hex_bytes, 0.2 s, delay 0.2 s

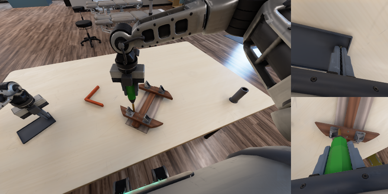R -60 321 295, 0 100 0, 100 0 -3, 33. L -546 506 285, 0 100 0, 59 0 81, 2. Base. Head -15 50. Camera 521, 0 77 64, 100 0 0

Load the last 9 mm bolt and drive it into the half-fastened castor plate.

800800800800800800C98800800800800800800FFF800800800800800
